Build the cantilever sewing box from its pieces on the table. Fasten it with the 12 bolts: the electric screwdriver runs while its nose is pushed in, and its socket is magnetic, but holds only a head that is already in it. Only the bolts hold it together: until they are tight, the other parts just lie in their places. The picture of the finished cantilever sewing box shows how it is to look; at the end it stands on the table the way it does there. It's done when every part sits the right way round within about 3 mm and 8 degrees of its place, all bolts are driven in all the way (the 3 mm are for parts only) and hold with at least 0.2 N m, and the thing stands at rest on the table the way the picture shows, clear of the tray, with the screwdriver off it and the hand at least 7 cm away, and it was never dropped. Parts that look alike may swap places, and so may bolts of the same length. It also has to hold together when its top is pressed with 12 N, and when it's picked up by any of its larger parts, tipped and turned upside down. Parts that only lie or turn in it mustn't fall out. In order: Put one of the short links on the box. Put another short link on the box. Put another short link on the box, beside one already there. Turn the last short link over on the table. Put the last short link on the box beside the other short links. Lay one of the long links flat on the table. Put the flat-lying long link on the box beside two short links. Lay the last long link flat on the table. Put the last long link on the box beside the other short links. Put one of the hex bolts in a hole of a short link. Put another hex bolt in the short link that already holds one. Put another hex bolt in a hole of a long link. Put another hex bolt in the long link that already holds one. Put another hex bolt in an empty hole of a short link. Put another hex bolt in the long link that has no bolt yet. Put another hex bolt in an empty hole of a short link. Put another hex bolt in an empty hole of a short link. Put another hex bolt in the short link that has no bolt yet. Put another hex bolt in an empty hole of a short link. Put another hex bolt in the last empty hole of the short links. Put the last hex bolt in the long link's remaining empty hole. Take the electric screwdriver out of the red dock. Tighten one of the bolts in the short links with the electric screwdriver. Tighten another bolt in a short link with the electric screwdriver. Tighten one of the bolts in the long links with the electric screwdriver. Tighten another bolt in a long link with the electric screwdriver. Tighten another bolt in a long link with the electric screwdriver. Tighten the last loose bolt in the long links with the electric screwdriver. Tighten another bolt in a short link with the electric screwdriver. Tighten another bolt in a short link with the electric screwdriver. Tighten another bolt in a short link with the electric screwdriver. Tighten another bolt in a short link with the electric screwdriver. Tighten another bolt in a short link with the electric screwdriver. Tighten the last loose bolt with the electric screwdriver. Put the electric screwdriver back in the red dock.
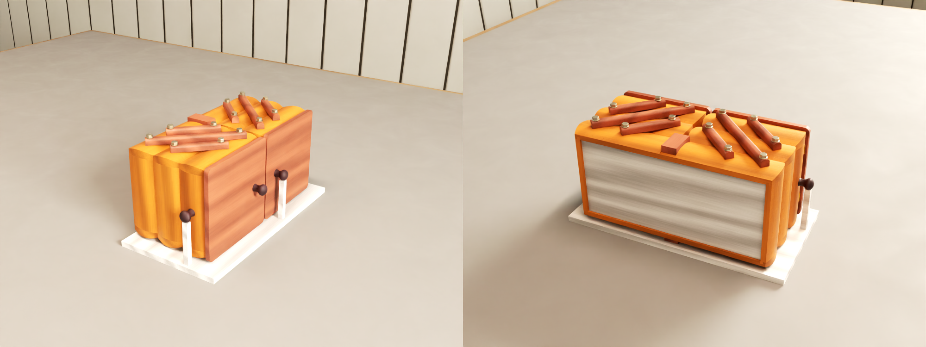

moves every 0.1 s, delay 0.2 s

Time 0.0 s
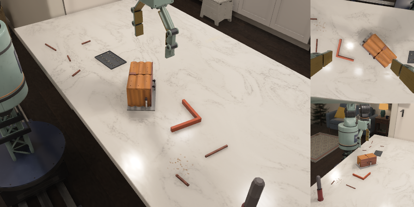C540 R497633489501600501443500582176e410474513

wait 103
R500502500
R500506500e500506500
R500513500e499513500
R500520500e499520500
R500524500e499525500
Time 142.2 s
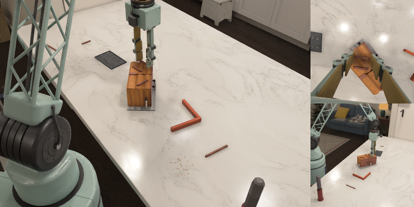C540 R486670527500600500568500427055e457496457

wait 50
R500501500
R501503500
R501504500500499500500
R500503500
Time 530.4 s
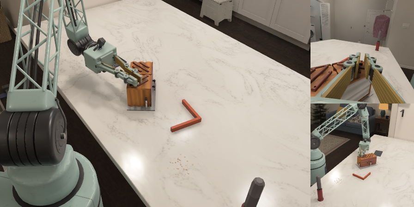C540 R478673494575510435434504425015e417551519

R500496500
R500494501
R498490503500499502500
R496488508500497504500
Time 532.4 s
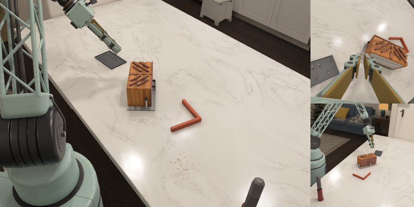C540 R451670550560580492519477405012e411511484

R482527540503483522500
R483530537503484521500
R485529533503486519500
R488527528502488516500
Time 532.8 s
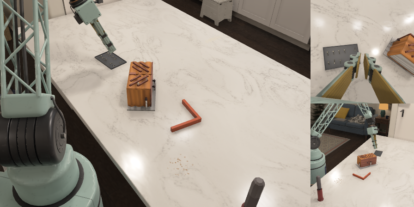C540 R442680567535593504547486413012e419513487

R491523522502491513500
R493520515502494510500
R496514509502496507500
R498509504502498504500
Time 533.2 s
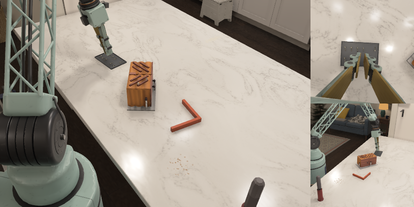C540 R437690578517598508561496421012e425519494

R499505501
hold
hold
hold
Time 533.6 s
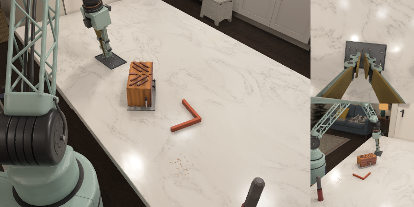C540 R437694579512599510564500423011e426520495

hold
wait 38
R500501500
R500502500
R500504500500499500500
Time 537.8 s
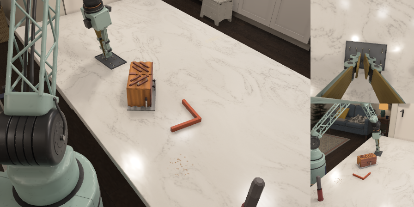C540 R437694579512599510564500423011e426520495

R500505499500498500500
R500506499
R500506500
R500505501
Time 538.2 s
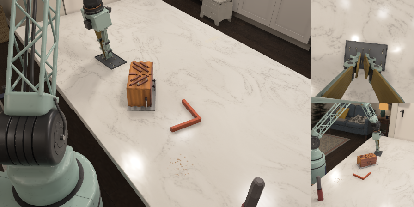C540 R437695579512599510565500424012e426521496

R500504500
R500503500
R500503500
R500503500
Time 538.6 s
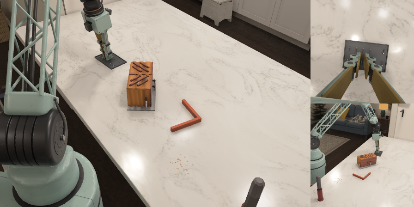C540 R437697579512599510565500424011e426522497

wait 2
R500501500500500500494
R500501500500500500494
R500501500500500500494
hold
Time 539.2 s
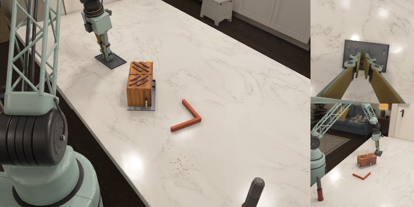C540 R437698579512599510565500424011e426523498

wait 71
R500499500
R500497500
R501491498499501500500
R503486496498502500500
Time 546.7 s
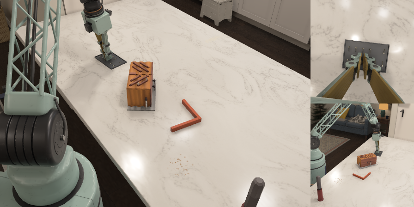C540 R437698579512599510565500424006e426523498

R506480492498505499500
R510476487498509497500
R513471481497512496500
R516469477495515494500
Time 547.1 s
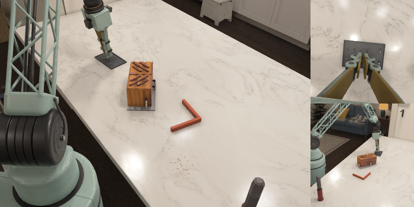C540 R438693577512599508562499422006e427519494

R520470472494518492500
R522472470493520490500
R523474468493521488500
R522477469493521487500
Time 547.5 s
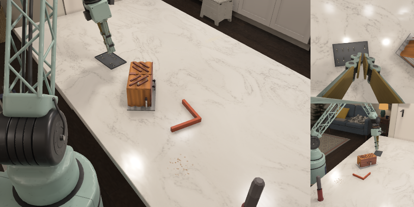C540 R446679566522598499540490409006e426511485

R522479468493520485500
R522482468493520483500
R521484468493519482500
R522486469493519481500
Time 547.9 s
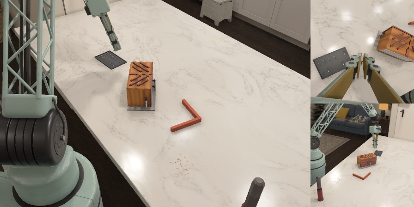C540 R454670555533593486513480403006e426509483

R522489470493518479500
R521492470493517478500
R520494470493516477500
R521495469493515476500
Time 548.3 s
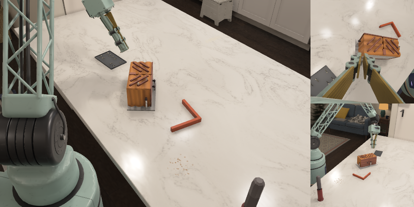C540 R463664541548582468481475405006e424511485

R521498470492514475500
R521500470492512473500
R520502471492510472500
R519504471491508472500
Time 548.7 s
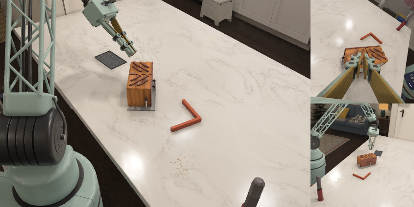C540 R473662527563558449450480416006e422523498

R518508474491506474500
R516510478491504476500
R513511482492502480500
R510512486493501485500
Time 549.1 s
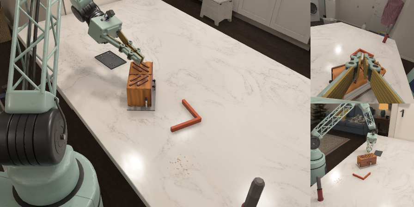C540 R482665515572527437436494424006e422541513

R507511490495500490500
R504509494498500494500
R501506497
hold
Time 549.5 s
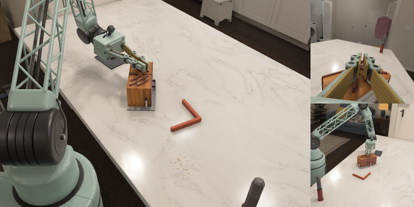C540 R485669510575509434434500425006e423552520

R500501500
hold
hold
hold
hold
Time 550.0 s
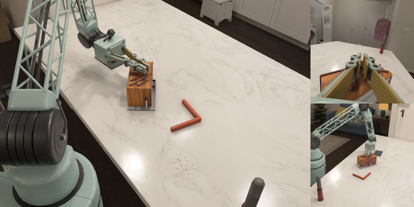C540 R486671510575507434434501425006e424555522

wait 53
R500501500
hold
R500502500
R500502500
R500502500
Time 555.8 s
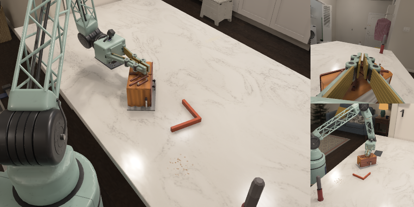C540 R486671510575507434434501425006e424555522

hold
R500502500
hold
hold
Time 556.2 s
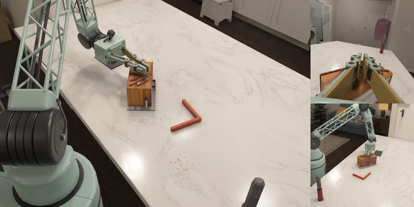C540 R486671510575507434434501425006e424556522

hold
hold
hold
hold
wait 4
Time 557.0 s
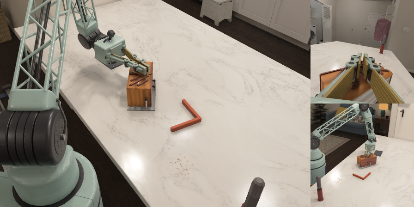C540 R486671510575507434434501425006e424556523

hold
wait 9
R500501500
hold
R500500500
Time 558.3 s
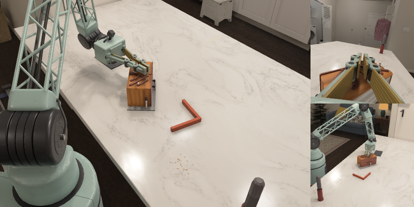C540 R486671510575507434434501425006e424556523

R500499500
hold
hold
hold
hold
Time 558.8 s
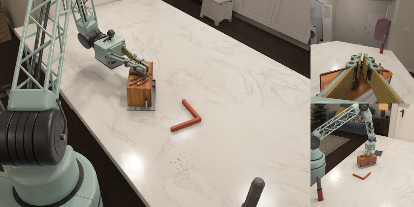C540 R486671510575507434434501425006e424555522

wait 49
R500500500499500501500
R500500500497500502500
hold
hold
hold
hold
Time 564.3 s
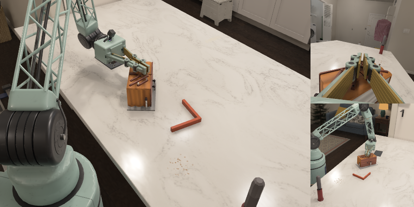C540 R486671510575507434434498425006e424556522

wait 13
R500501500
hold
R500502500
hold
hold
R500500500
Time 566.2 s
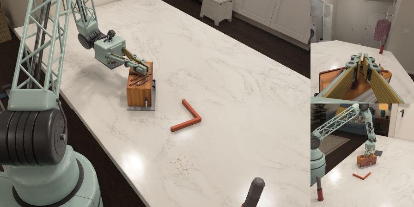C540 R486672509575507434434498425006e424556523

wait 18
R500501500
R500502500
R500502500
R500502500
R500502500
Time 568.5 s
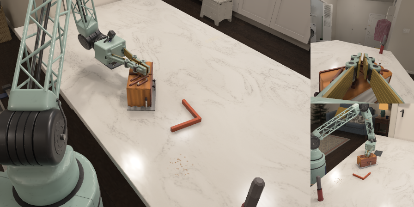C540 R486672510575507434434498425006e424556523

R500503500
hold
R500502500
hold
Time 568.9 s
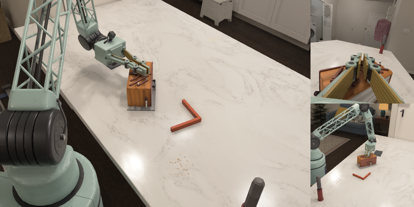C540 R486673510575507434434498425006e424557523

hold
hold
hold
hold
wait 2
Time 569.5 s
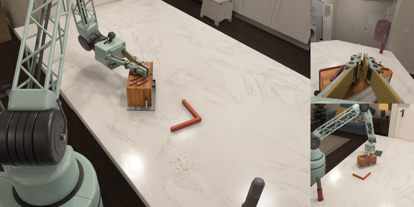C540 R486674510575506434434498425006e424558524

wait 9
R500501500500500500508
hold
hold
hold
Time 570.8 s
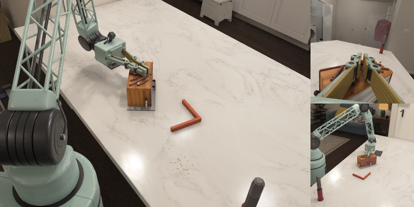C540 R486674510575506434434498425006e424558524

hold
hold
hold
hold
hold
